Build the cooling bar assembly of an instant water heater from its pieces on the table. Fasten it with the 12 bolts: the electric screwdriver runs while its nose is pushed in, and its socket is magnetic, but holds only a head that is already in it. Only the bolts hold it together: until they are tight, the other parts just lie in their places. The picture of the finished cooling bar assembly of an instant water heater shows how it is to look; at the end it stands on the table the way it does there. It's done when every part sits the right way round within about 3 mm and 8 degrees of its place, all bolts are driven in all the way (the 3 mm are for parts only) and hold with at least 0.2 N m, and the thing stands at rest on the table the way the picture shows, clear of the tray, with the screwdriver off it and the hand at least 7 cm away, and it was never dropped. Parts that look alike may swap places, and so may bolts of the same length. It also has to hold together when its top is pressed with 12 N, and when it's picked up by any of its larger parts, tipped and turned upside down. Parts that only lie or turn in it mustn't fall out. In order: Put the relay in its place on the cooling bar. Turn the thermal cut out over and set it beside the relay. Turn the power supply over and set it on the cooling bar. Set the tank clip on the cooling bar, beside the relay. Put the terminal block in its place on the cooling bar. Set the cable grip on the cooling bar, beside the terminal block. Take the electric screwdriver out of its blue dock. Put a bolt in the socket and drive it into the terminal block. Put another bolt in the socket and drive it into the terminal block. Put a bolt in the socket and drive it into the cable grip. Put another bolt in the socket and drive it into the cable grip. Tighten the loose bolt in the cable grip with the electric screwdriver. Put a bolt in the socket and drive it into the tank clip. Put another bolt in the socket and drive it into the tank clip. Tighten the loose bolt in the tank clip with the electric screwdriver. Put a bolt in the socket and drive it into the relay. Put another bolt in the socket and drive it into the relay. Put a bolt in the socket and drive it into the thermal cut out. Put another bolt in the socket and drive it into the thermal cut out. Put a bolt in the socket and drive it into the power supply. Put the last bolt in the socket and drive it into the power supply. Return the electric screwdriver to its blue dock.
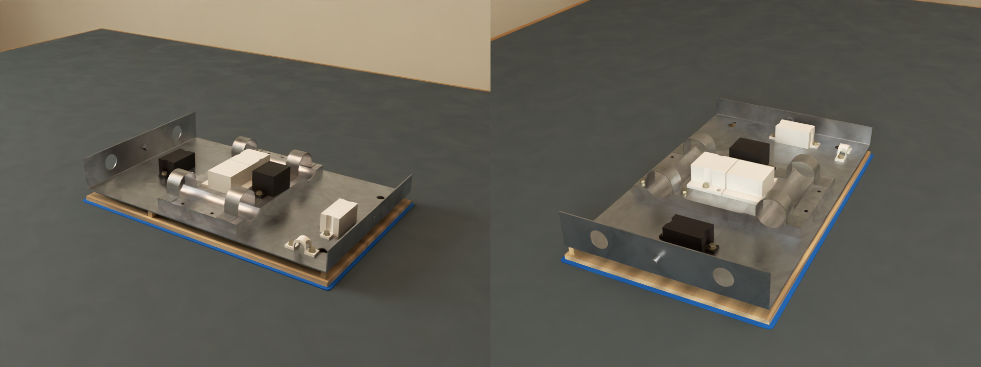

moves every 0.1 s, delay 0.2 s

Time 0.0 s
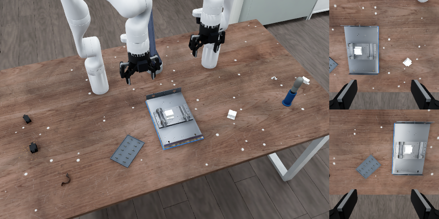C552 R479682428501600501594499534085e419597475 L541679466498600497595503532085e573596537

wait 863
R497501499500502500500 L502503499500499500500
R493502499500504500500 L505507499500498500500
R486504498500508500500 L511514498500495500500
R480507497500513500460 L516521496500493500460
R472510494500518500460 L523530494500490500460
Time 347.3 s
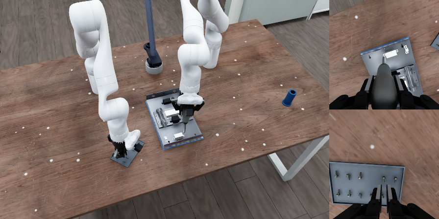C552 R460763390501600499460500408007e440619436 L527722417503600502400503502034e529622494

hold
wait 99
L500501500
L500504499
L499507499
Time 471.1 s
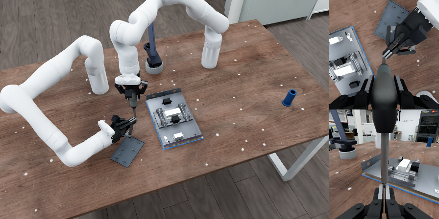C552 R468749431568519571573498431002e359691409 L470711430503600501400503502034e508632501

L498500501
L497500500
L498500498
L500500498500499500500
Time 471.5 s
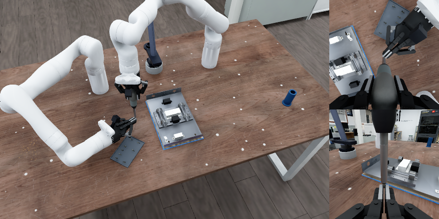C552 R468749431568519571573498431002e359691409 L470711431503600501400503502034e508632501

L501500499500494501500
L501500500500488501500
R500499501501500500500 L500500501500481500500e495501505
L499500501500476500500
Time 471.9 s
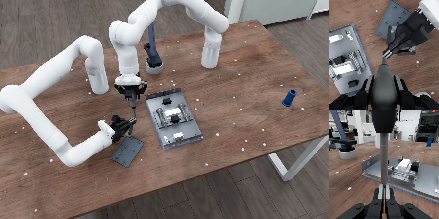C552 R468749431568519571573498431002e359691409 L470712430503600502400503496034e507633500

L500500501499474500500
L500500500500474500500
L500500500500474500500
L500500500500473500500
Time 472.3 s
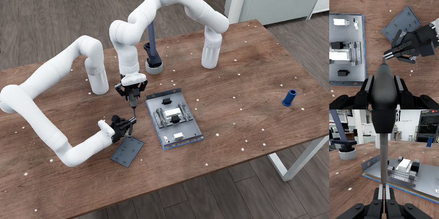C552 R468749431568519571573499431002e359691409 L471712432502600502407503462034e506633502

L500499500500473500500
L500499500500474500500
L500500500500474500500
L500499500500474500500e493505502
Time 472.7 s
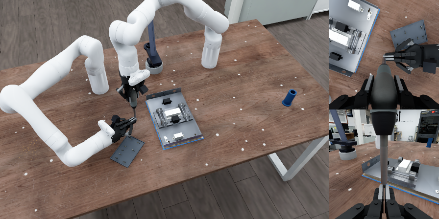C552 R468749431568518571573499431001e359691409 L471712433501600503433503426034e504635503

L500499499500474500500
L500499499500474500500
L500499500500474499500
L500500500500474499500
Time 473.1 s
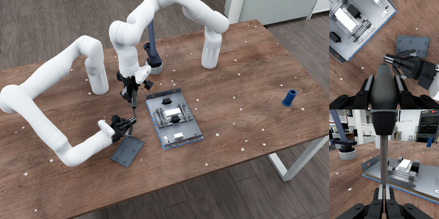C552 R468749431568518571573499431001e359691409 L471712433499600503461503408034e502636504

L500500500500474500500
L501500500500475500500
L501500500500484500500
hold
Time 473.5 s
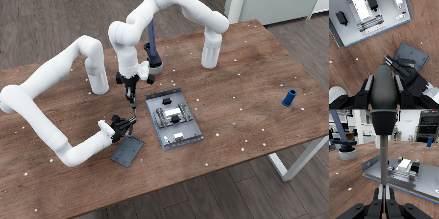C552 R468749431568519571573499431001e359691409 L470712434498600503499503400034e501637504

hold
L500500500500500499500
hold
hold
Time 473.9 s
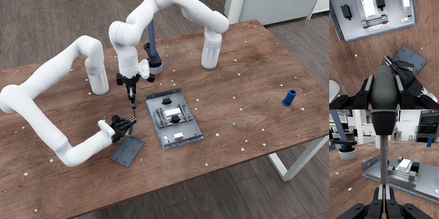C552 R468749431568518571573499431002e359691409 L470712435498600503508503400034e500637504

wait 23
R500500500500500500514
R500500500500500500504
hold
hold
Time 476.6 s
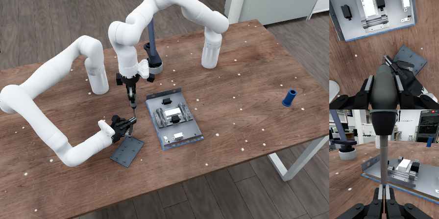C552 R468749431568519571573499431002e359691409 L470712435498600503508503400034e500638504

R500500499 L499497500
R499500498 L500496500
R497499497 L500495500
R495498495 L500494500
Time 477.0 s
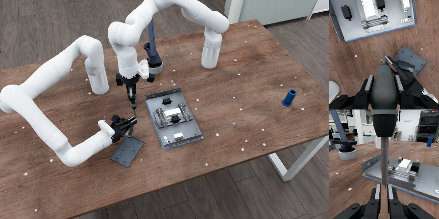C552 R468749431568519571573499431010e359691409 L470712435499600503508503400034e500638504

R493497492498500500500 L503493498
R492498489496499499500 L509494496
R491499487492498499500 L518498492
R492500486487497498500 L525502489
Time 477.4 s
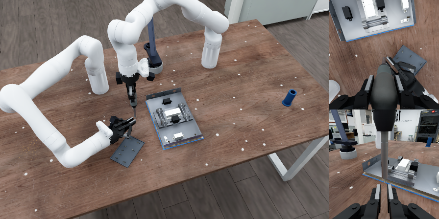C552 R466748429568519571573498431010e359690410 L470710434499600503508503400034e501638503

R494501485481495497503 L533508486
R495504485476492496503 L538513482
R497504485472490496503 L542518480e509499491
R497505485470488496496 L543520480
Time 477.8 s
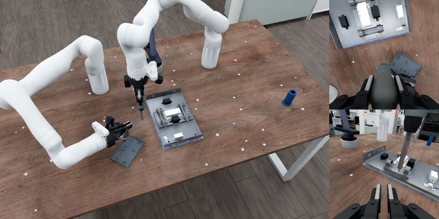C552 R462749423565533569576480438012e359683411 L482712429499600503508503400034e505635501

R497505485470487496500 L538519483
R497506485471485497500 L532516486
R497505484472484499500 L523512491
R497505484472482500500 L516508494
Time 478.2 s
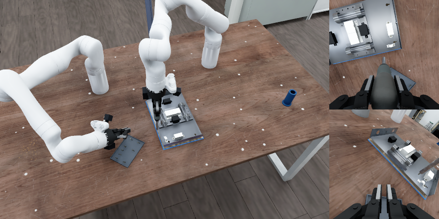C552 R461751419557554562582457463008e360674412 L497719422499600503508503400034e508635496

R497505484473480500500 L508504497
R496506484474479501500 L503501499
R496506484475479502500
R496506485477478504500
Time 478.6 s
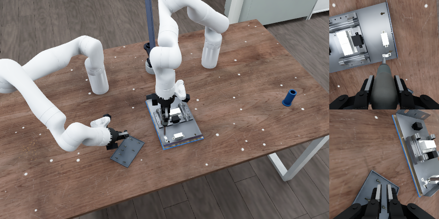C552 R458755413543576548586449505008e364664413 L505724419499600503508503400034e510636494

R496506485478477505500
R497506484478475506500
R497507484480475508500
R497506485481476509500
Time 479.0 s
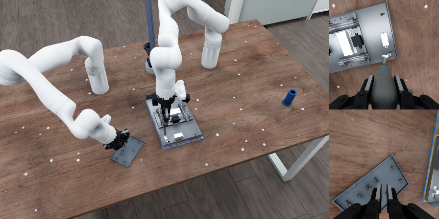C552 R456759406526591531579461548008e372654414 L505724419499600503508503400034e510636494

R497506487484478508500
R497505490487481508500
R498504493490486507500
R499502495493491504500
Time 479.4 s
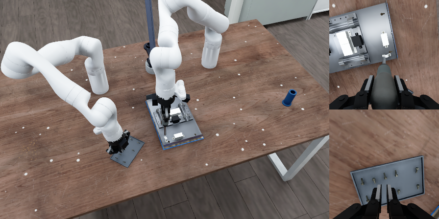C552 R453762399508599511558486580008e382647414 L505724419499600503508503400034e510636494

R499501497497495502500
R500501499499498501500
hold
R499500500
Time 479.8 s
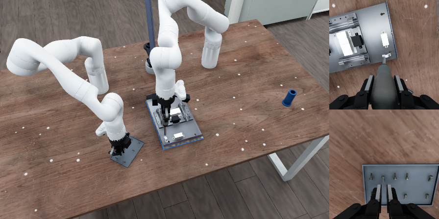C552 R452764396500600502545498589008e388644414 L505724419499600503508503400034e510636494

hold
hold
hold
hold
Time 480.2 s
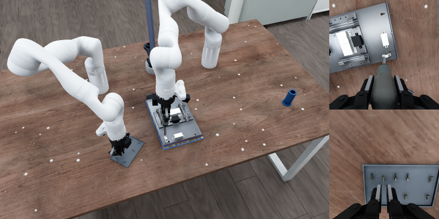C552 R452764396500600501545499589008e388644414 L505724419499600503508503400034e510636494

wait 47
L500500500
L500502500
L500504500
L500506500
L500507501
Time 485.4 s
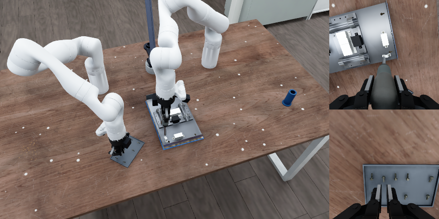C552 R452764396500600501545499589008e388644414 L505724419499600503508503400034e510636494

L500506501
L500504501
L500502500
L500502500
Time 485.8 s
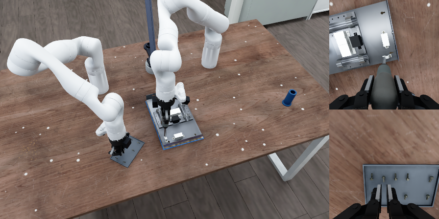C552 R452764396500600501545499589008e388644414 L505727419499600503508503400034e509636494

L500502500
hold
L500500500
hold
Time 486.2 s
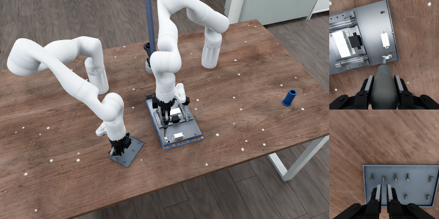C552 R452764396500600501545499589008e388644414 L505728419499600503508503400034e509637494

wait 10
L500500500
L500501500
L500501500
L500501500
L500501500
hold
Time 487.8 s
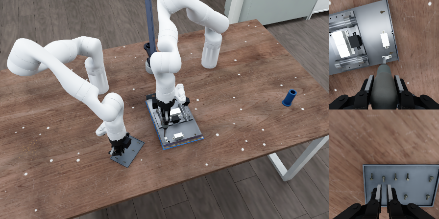C552 R452764396500600501545499589008e388644414 L505729419499600503508503400034e509637494

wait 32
R500501500
R500503500500499500500 L501502500
R500506500 L501504500
R500507501500498500500e500507496 L501506500
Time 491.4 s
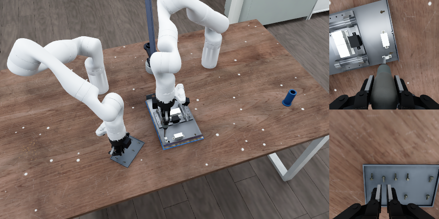C552 R452764396500600501545499589008e388644414 L505729419499600503508503400034e509637494

R500508501 L500506500
R500507500 L500506500
R500507500
R500505500
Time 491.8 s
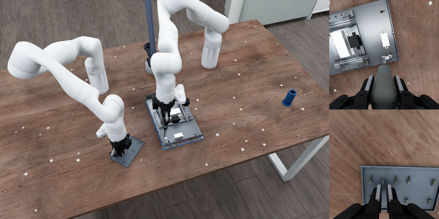C552 R452766396500600501543499590008e388646412 L505730419499600503508503400034e509637494

R500504500
L500506500
hold
R500501500500500500492
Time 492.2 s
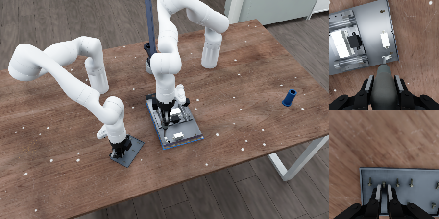C552 R452769396500600501543499590008e388647411 L505730419499600503508503400034e509637494

hold
hold
hold
hold
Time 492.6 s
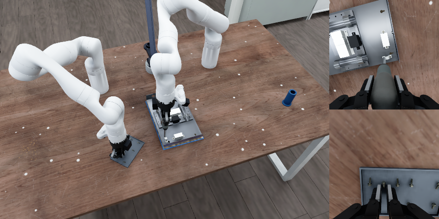C552 R452769396500600501543499590006e388647411 L505730419499600503508503400034e509637493

hold
hold
L500505500
hold
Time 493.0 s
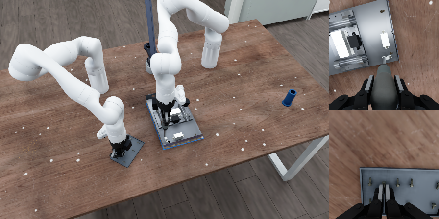C552 R452769396500600501543499590002e388647411 L505730419499600503508503400034e509637493

R500498500
R500494500 L500506500
R500489499
R501488500
